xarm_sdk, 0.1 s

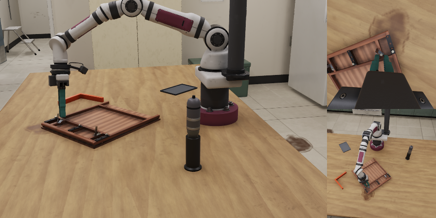R 540 -31 804, 5 20 -98, 28 -94 -18, 12. Camera 360 1285 1254, -13 -94 -33, -99 14 -2
arm.set_servo_cartesian([539.9, -30.6, 804.5, -169.5, -5.8, 15.5])
arm.set_gripper_position(131)

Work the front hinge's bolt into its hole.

arm.set_servo_cartesian([541.8, -29.4, 803.5, -169.4, -5.4, 13.5])
